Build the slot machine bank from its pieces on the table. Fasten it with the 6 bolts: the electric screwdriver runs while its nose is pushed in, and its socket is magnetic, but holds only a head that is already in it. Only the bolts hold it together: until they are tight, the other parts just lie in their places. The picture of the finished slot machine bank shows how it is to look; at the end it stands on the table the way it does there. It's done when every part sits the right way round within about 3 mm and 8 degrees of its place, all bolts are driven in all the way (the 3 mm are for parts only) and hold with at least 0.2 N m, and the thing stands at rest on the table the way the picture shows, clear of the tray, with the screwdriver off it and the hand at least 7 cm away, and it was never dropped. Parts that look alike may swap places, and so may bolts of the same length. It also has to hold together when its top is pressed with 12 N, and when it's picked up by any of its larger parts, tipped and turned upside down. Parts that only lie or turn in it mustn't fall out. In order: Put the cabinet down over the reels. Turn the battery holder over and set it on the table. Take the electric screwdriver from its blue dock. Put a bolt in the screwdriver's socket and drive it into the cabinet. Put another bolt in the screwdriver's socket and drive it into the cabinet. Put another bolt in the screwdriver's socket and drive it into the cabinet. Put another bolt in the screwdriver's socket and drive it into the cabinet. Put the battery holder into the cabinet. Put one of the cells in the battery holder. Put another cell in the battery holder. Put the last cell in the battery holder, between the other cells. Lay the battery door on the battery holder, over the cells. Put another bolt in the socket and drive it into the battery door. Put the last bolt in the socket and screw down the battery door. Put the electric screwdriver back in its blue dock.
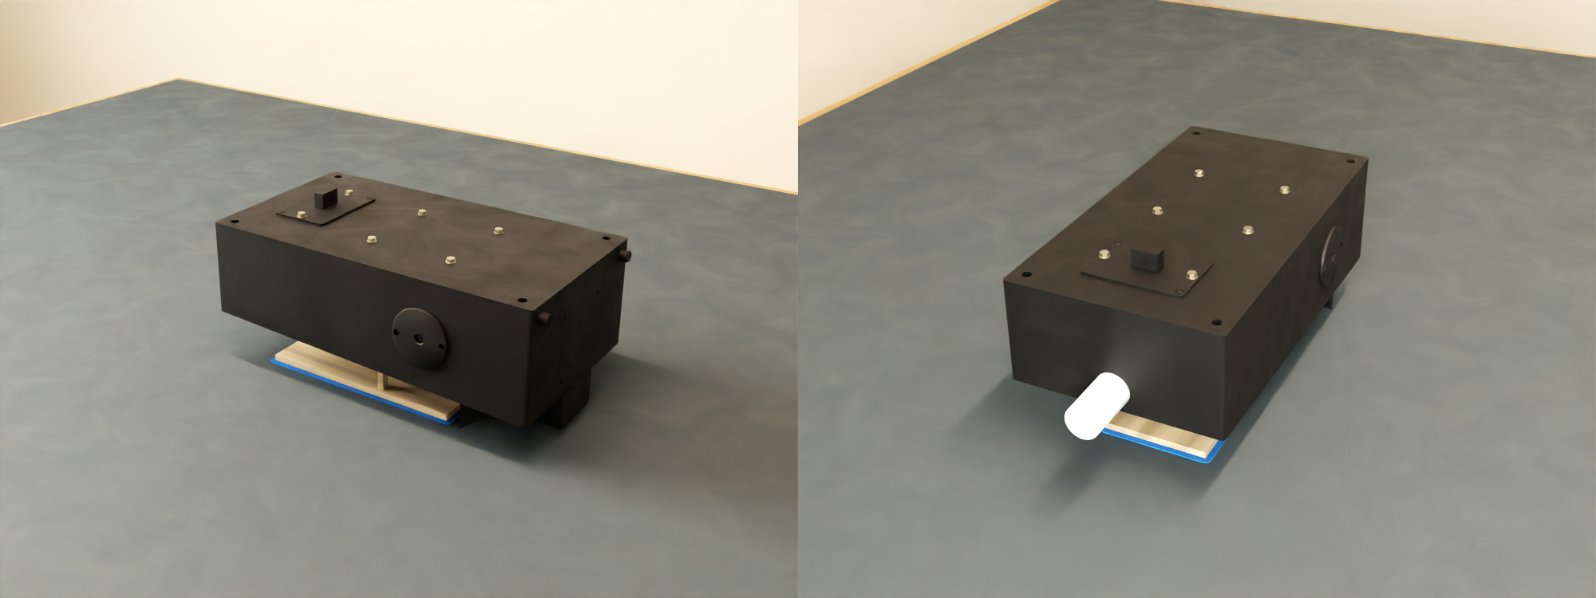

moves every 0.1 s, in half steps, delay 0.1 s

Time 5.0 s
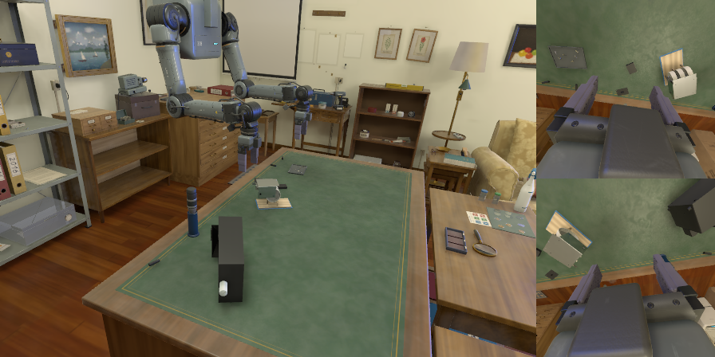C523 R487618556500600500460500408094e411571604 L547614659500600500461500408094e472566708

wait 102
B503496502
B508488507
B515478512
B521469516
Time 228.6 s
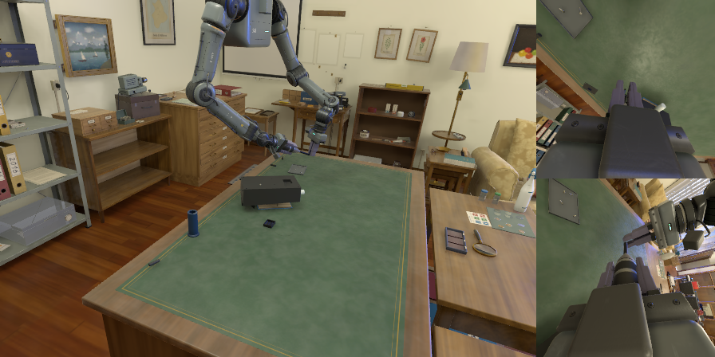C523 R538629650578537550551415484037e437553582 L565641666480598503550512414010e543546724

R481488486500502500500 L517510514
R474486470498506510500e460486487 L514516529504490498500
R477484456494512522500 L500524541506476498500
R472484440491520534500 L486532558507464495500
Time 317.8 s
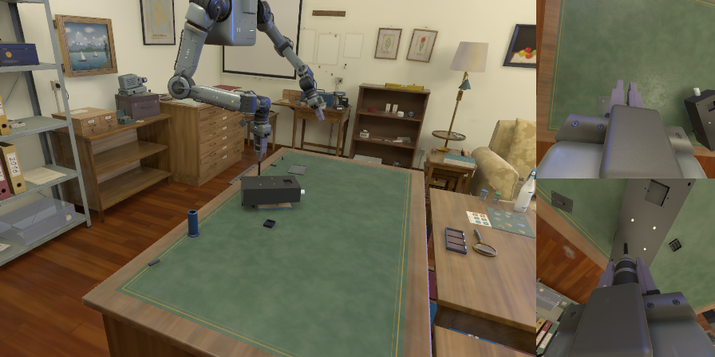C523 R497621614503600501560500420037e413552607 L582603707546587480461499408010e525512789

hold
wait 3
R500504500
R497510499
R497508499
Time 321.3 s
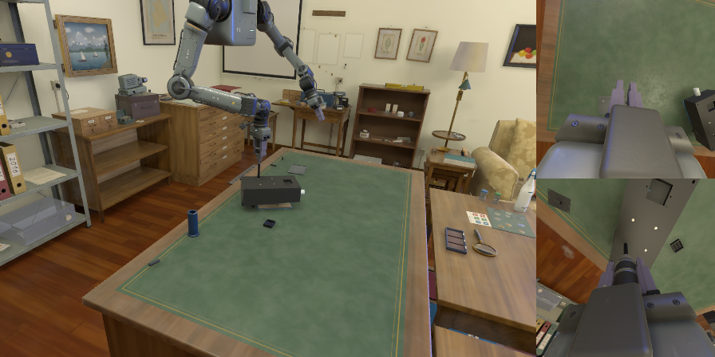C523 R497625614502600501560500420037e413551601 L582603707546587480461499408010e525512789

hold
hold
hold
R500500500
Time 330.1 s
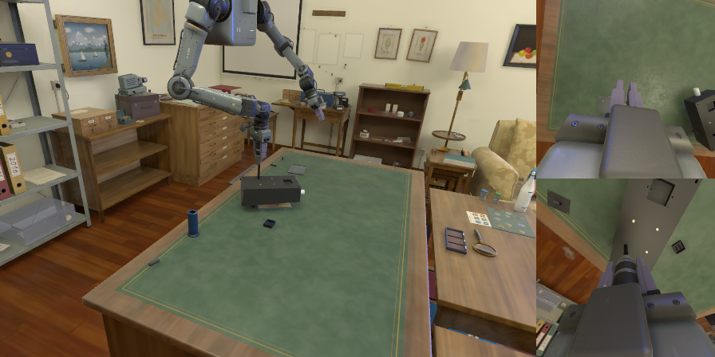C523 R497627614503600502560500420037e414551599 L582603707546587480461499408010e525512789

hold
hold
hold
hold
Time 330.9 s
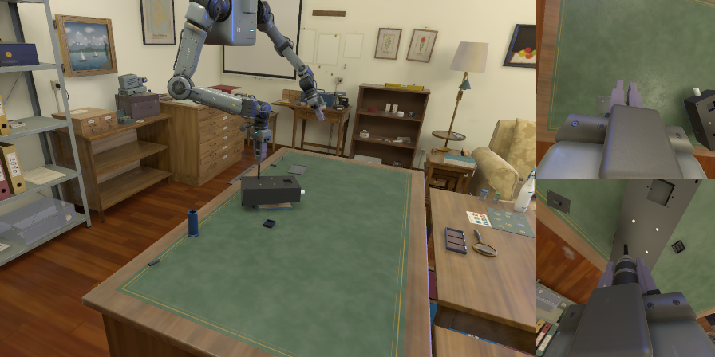C523 R497627614503600502560500420037e414551599 L582603707546587480461499408010e525512789

R497478499
R498466501
R500454500
R501458502
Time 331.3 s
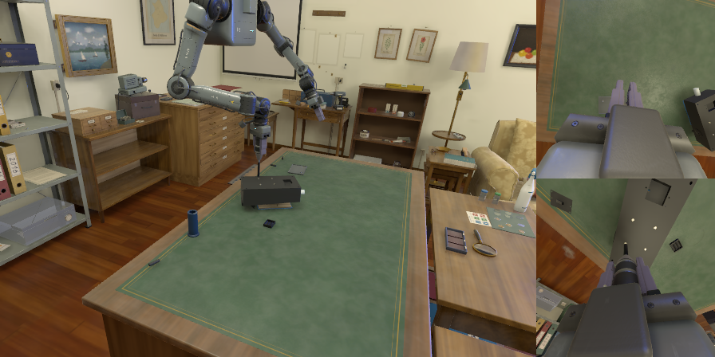C523 R497621614503600502560499420037e412552604 L582603707546587480461499408010e525512789

R499468498
R501482497
R500494500
hold
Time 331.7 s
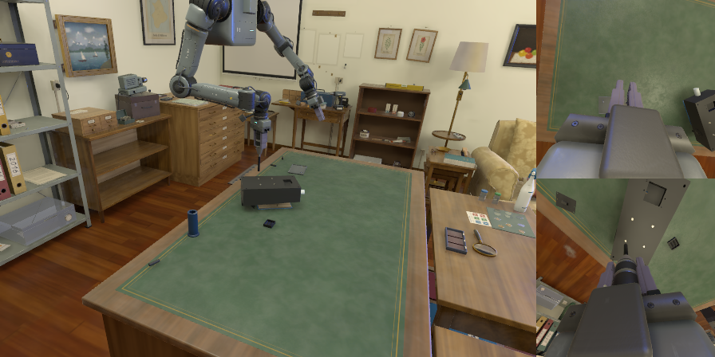C523 R497616614503600502560500420037e412552616 L582603707546587480461499408010e525512789

hold
hold
B501497500
B503490500
B506481500
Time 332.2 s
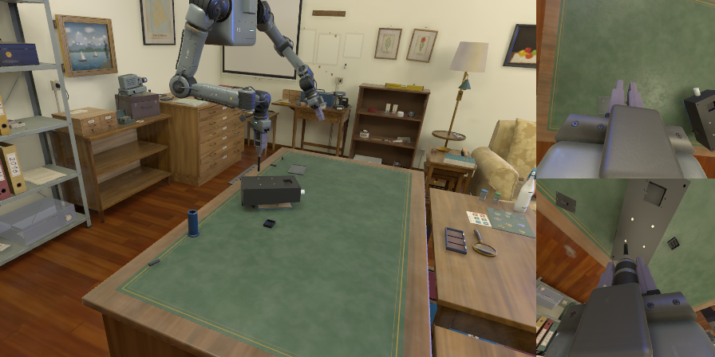C523 R497616614503600502560500420037e412552615 L582603706546587480461499408010e525512789

B508473500
B510465500
B513458500
B515452500
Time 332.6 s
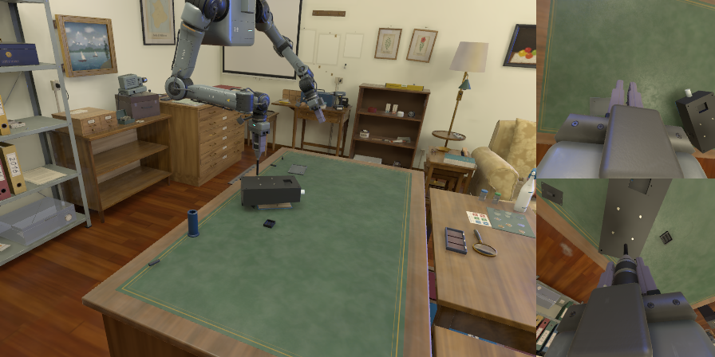C523 R495616600503600502560500420037e411552603 L580603692546587480461499408010e523512777

B516447501
R499498498 B517443501
B518439500
B519436500
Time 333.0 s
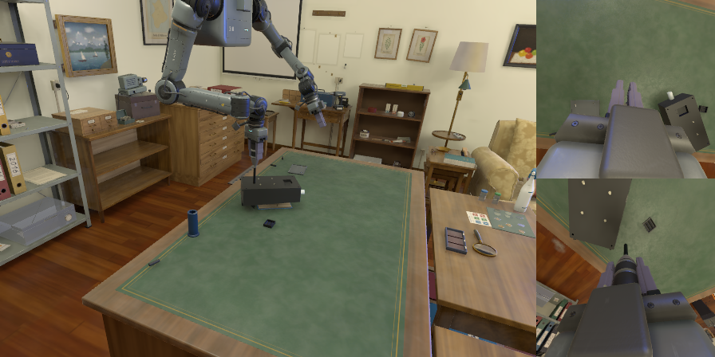C523 R492616575503600502560500420037e408552579 L577603667546587480461499408010e520512753

B520435500
B520436501
B519437501
B519438500
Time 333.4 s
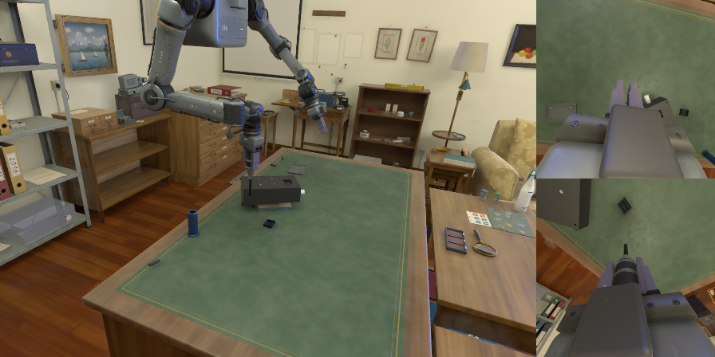C523 R489616544503600501560500420037e405552549 L574603637546586480462499408010e517512723

B518441500
B516445500
B515450500
B513456500
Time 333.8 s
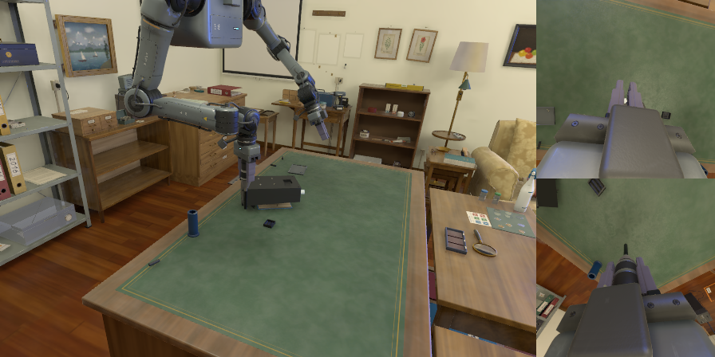C523 R486615517503600502560500420037e402552521 L571603610546587480462499408010e514512695

B511463501
B509470501
B507478500
B505486500
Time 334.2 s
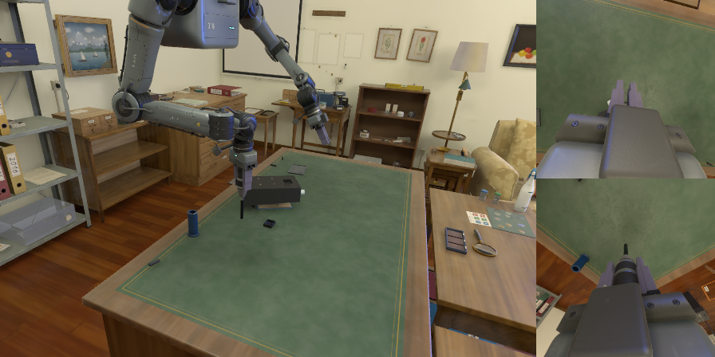C523 R484615501503600501560500420037e400552503 L569603594546587480462499408010e512512677

hold
hold
hold
hold
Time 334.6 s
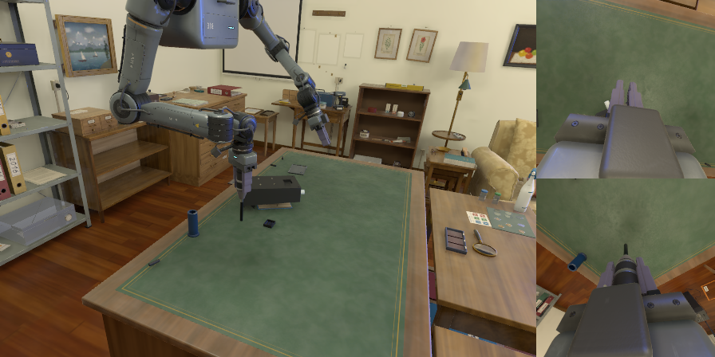C523 R484616499503600502560500420037e400552500 L569603592546587480462499408010e512512674

hold
hold
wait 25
R499498498 L499502498500500500497
R499496483499504498500 L488514492502500504504
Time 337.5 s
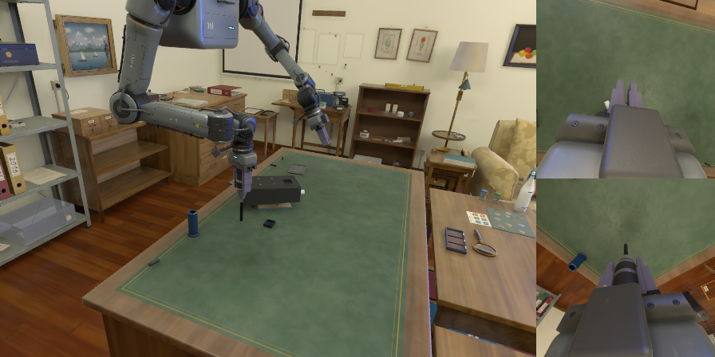C523 R484616499503600502560500420037e400552500 L569603592546587480462499408010e512512674

R499496463499508494500 L472532486503500507500
R497494438498512490500 L456552473504500509500
R496492421497516488500 L444566465506500513500
R496494410498518486500 L438574461506502515500
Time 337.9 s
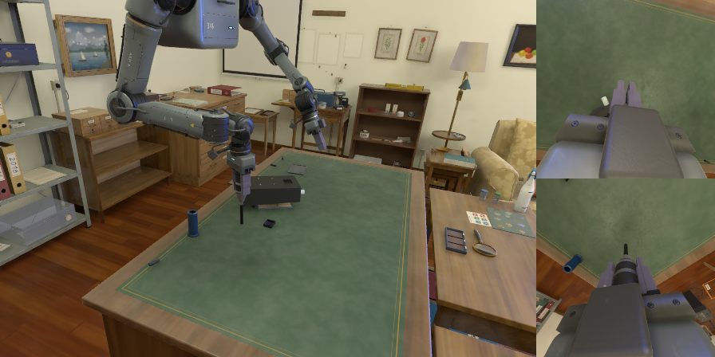C523 R484615491507600501555497417037e398551498 L563610589542589482462499408004e510517671

R500494409498518486500 L438574463506502515500
R498492405496520486500 L436574462507500517500
R501490406496520485500 L437574464507500517500
R500486404493522483500 L436574462506502515500
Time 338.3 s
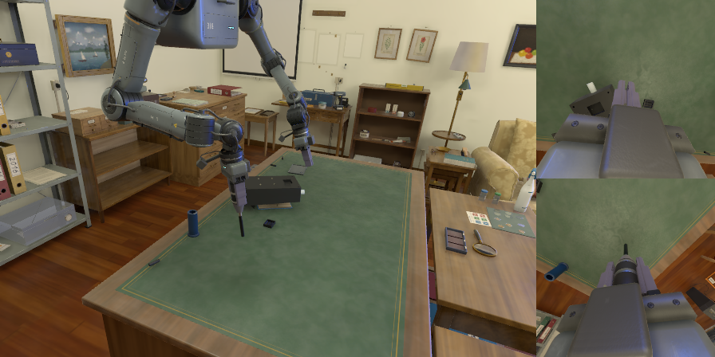C523 R484614471518598497542490410037e395550496 L549626580531594486461500408004e507530661

R503484405493524483500 L436574462506502515500e490544446
R505482406489524481500 L438574461506500515500
R509478405487526480500 L440572461506500515500
R514472405482530477500 L433572461507500517500
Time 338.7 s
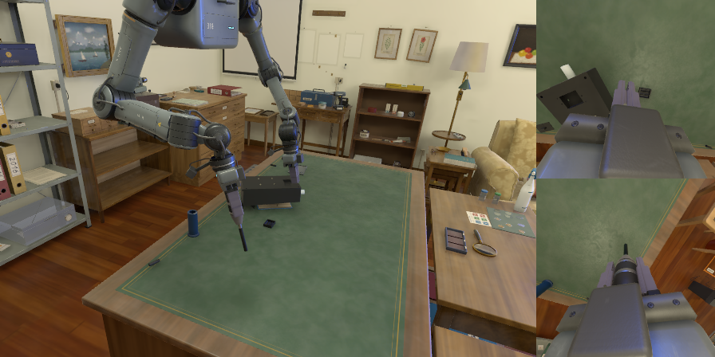C523 R485611450529595487523480405037e391548490 L535643572520598491460500408004e504540649

R527466410475532472500 L437572464507500517500
R534462427471528469500 L437572464506502515500
R535458444469526470500 L435572465506502515500
R526466465475520478500 L445574469506500513500
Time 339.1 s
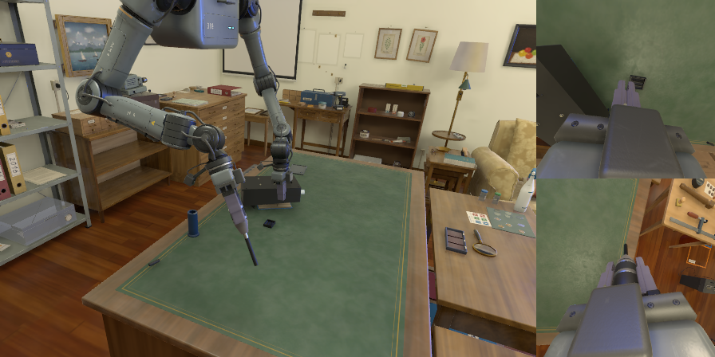C523 R490605430542583464496462408037e385544483 L520660564508600496460500408004e499549633

R514478483484510487500 L458572474504500509500e493516418
R508486492490506491500 L476556484502500506500
R506492498 L493538494
R505496502498502496500 L501522502
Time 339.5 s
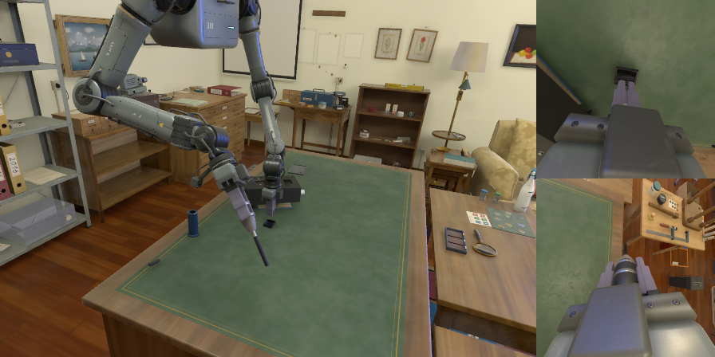C523 R494600424547572448481451415037e384543482 L511675558500600500460500408004e497553616

L500512500
L500508500
hold
hold
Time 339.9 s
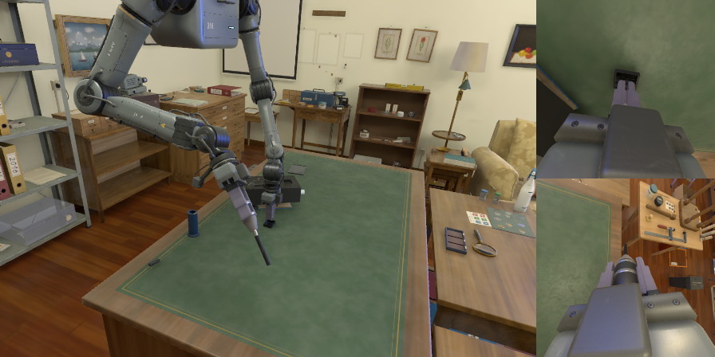C523 R494599424547571447480450416037e385543482 L511679559500600500460500408004e496553612

hold
hold
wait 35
L500506500
L502518499
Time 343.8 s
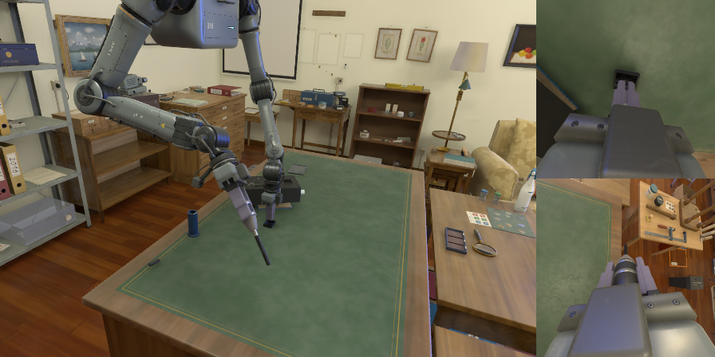C523 R494599424547571447480450416037e385543482 L511679559500600500460500408004e496553612

L501524497500498500500
L499520498
L500514500
L500508500
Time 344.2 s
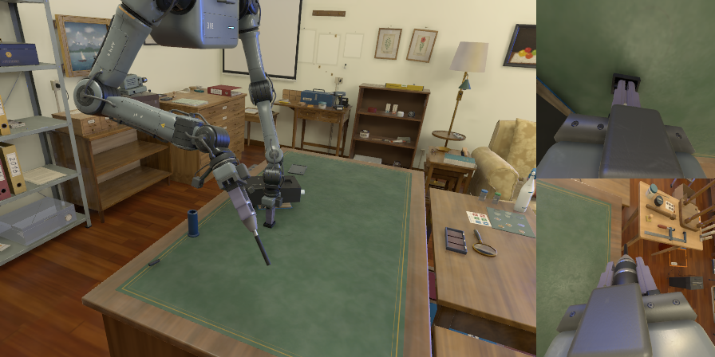C523 R494599424547571447480450416037e385543482 L511683558500600500461500408004e496553606

L500506500
L500502500
L500500500500500500523
L500500500
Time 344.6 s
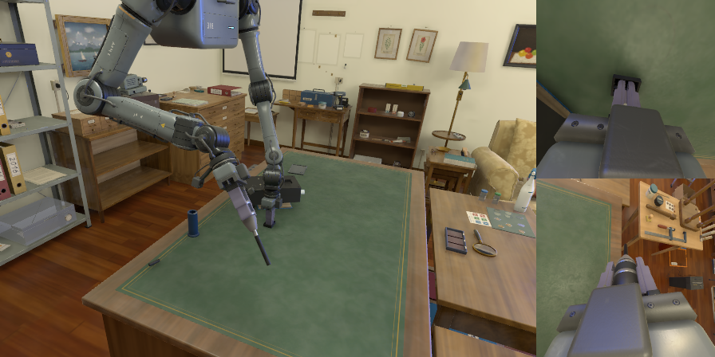C523 R494599424547571447480450416037e385543482 L511684558500600500461500408004e496553604

hold
hold
hold
hold
hold
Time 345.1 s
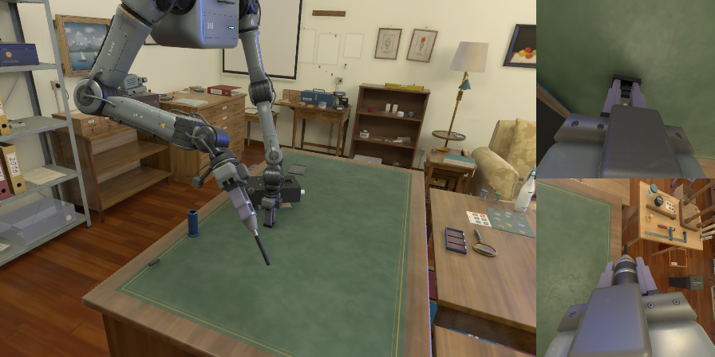C523 R494599424547571447480450416037e385543482 L511684559500600500461500408021e496553604

hold
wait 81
L502486499
L500466500
L497450503497506503500
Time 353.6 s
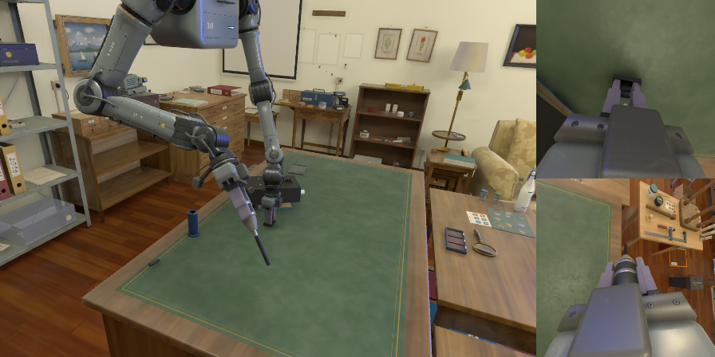C523 R494599424547571447480450416037e385543482 L511682558500600500461500408021e496553606

L496440506495518509500
L497430512491534515500e527484573
L493424518486546519500
L496428526486554517500
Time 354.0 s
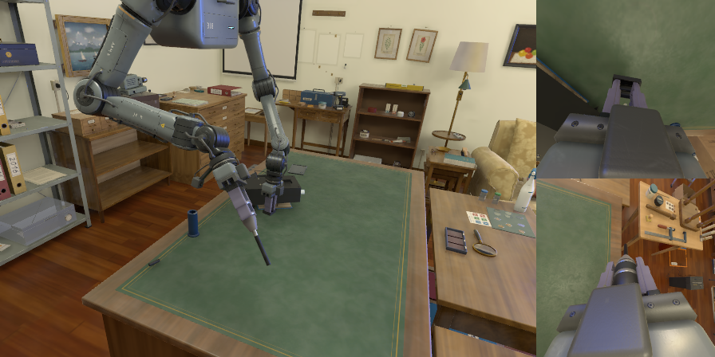C523 R494599424547571447480450416037e385544482 L510667561492600495445492417021e499552622

L497438529484558513500
L503448533484560509500
L509454535485560504500
L510462537486560502500
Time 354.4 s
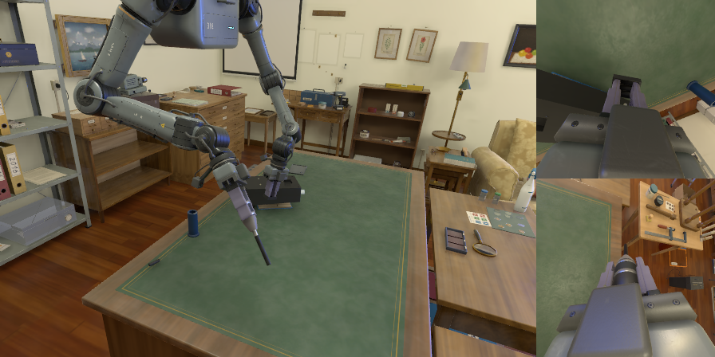C523 R494599424547571447480450416037e385544482 L510654568481598490416478451021e506546635

L513468540487560499500
L514472542488560497500
L518476542488560492500
L519482544490558491500e529464531
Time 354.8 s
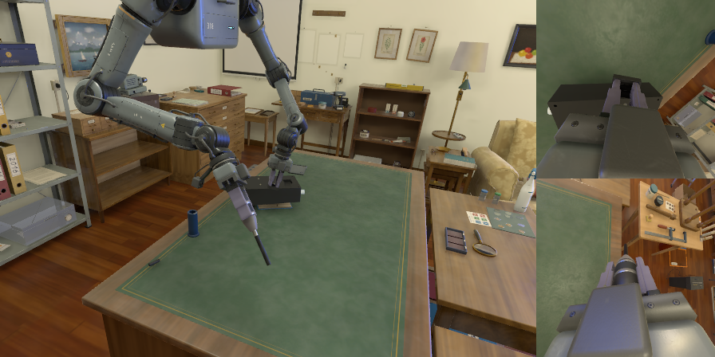C523 R494599424547571447480450416037e385544482 L513647577478597490403478496021e513539643

L522486545492558491500
L525490544491560489500
L524492546493560488500
L525494548494558487500
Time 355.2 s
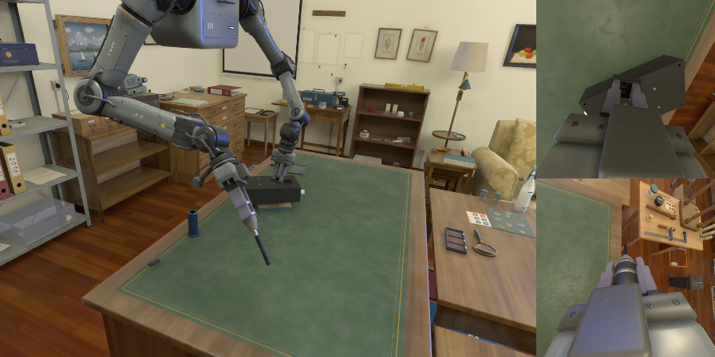C523 R494599424547571447480450416037e385543482 L519644587482598492410487542021e519531650

L527496547496558486500
L527498547496560486500
L527500547498560486500
L528500549501558487500
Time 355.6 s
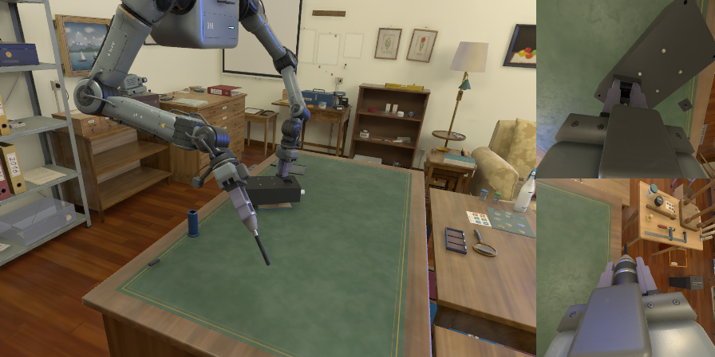C523 R494599424547571447480450416037e385543482 L525643598489599495437497578021e522525655

L526502550502558488500
L525514544502554488500
L521530534502546490500
R499498498 L513534520501528493500
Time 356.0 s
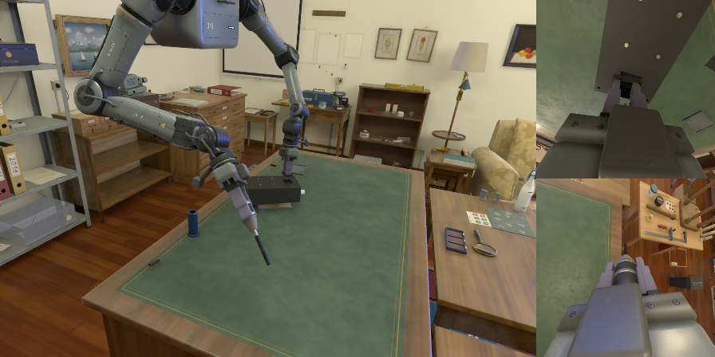C523 R494600424547571447480450416037e385543482 L531646608498600499475500597021e523520659

L505530507
L501522502
L500514500500500500500
L500508500
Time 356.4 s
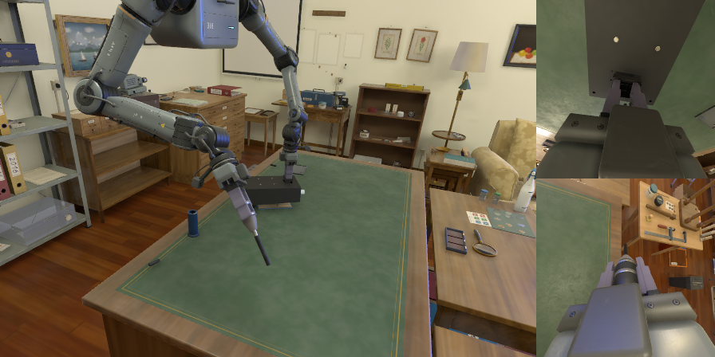C523 R494599424547571447480450416037e385543482 L532652609500600500483500599021e523522657

hold
hold
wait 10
L500504500
L500510500500502500500
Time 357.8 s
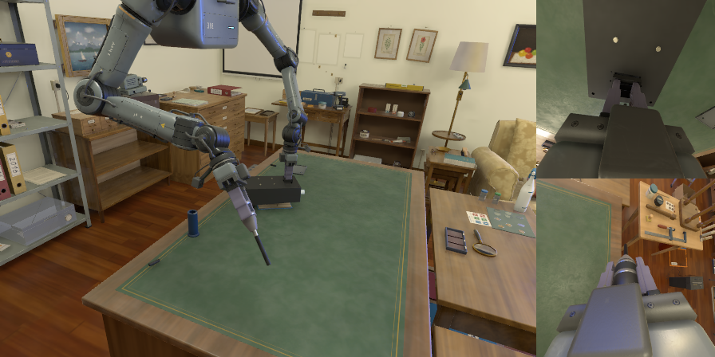C523 R494599424547571447480450416037e385543482 L532652609500600500483500599021e522523656

L500512500
L500508500
L500506500
L500506500
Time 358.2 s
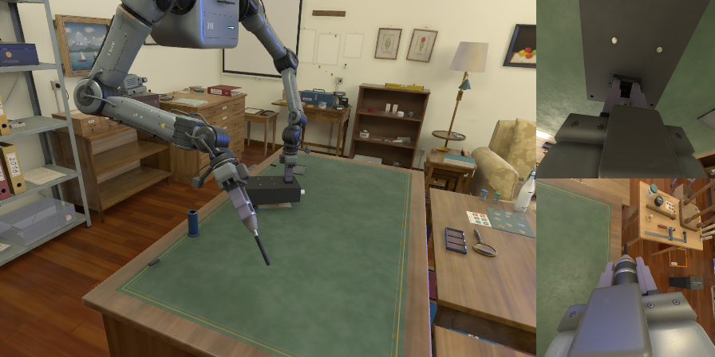C523 R494599424547571447480450416037e385543482 L532654609500600500484500599021e522524655

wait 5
L501506502
hold
L501504502
L499504503
L498504501
hold
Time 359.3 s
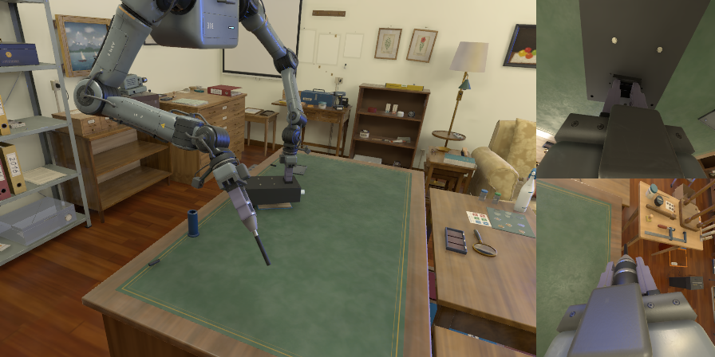C523 R494600424547571447480450416037e385544482 L532654609500600499484501599021e522524655

L499504498
L502504499
hold
L503504503
hold
L502504504
hold
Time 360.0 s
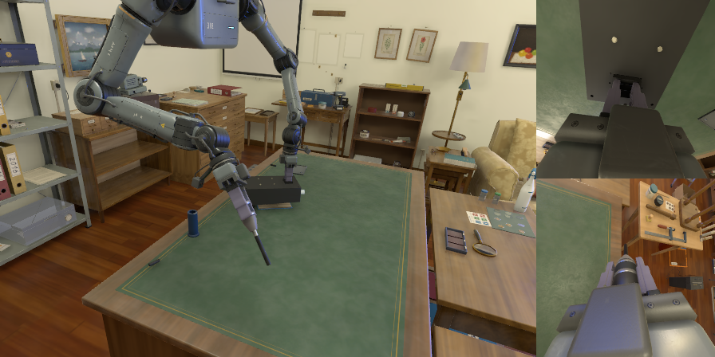C523 R494600424547571447480450416037e385543482 L533654609500600499484501599021e522524655

L499506503
L498506501
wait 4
L498504501
L498498501
L498492501
L502490499
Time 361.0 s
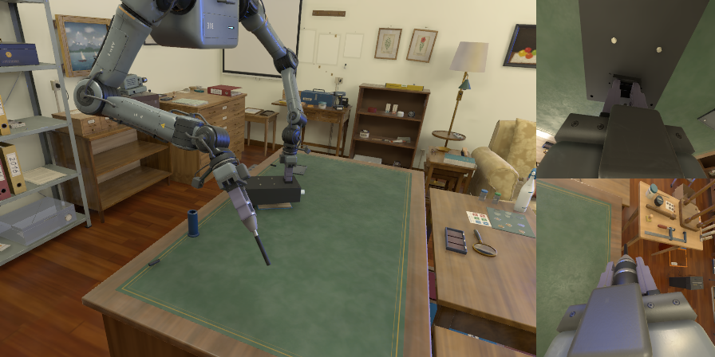C523 R494600424547571447480450416037e385544482 L532654610500600499484501599021e522524655

L502492499
hold
L500498500
hold
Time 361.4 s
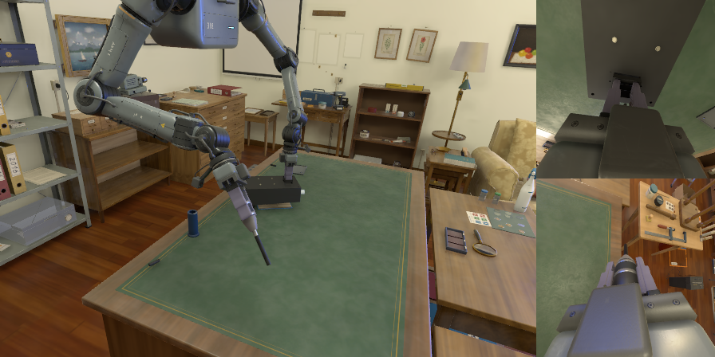C523 R494599424547571447480450416037e385543482 L532653610500600500484500599021e522523656

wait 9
L499504498
L500510500
L500510500
L500506500
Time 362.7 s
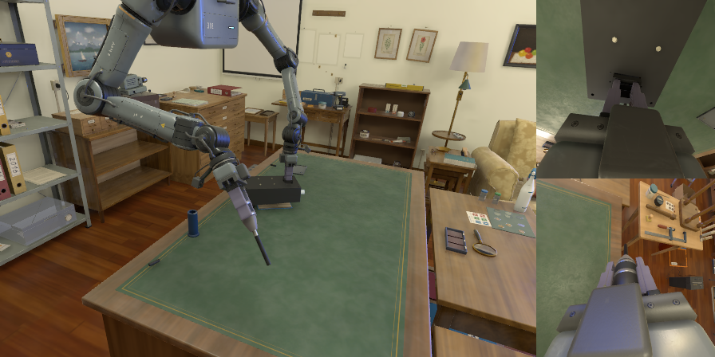C523 R494599424547571447480450416037e385543482 L532654610500600500484500599021e522524656

L500506500
L500506500
hold
hold
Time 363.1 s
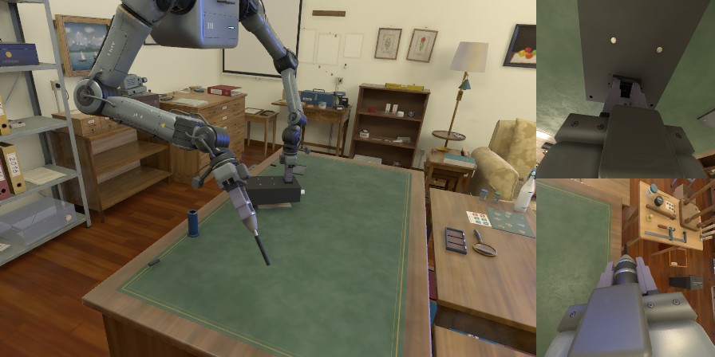C523 R494599424547571447480450416037e385543482 L532655610500600500484500599021e522525655

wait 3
L500504500
L500510500
L500512500
L502508499
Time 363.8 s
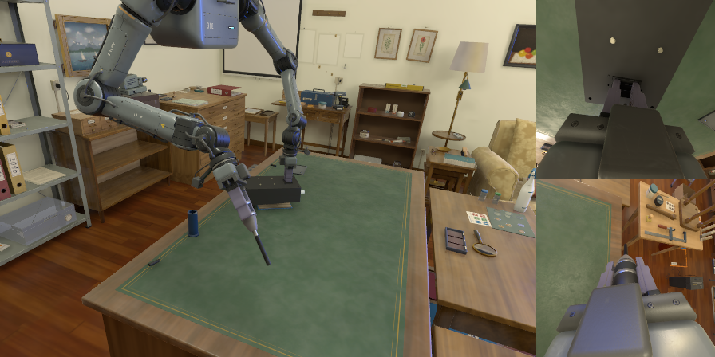C523 R494599424547571447480450416037e385543482 L532657610500600500484500599021e522525654

L502506499
L500504500
L500504500
L500502500
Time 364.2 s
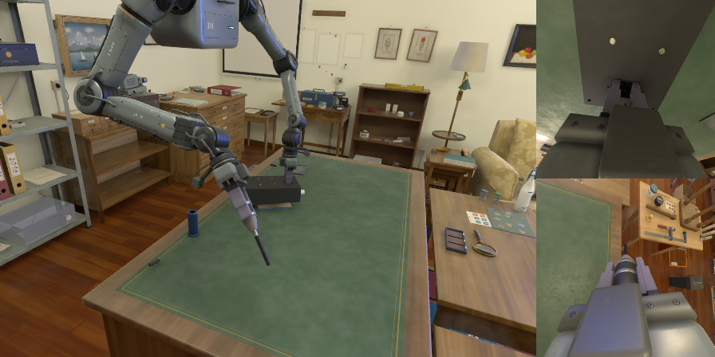C523 R494599424547571447480450416037e385543482 L532658610500600500484500599021e522526653

hold
hold
L500502500500500500490
hold
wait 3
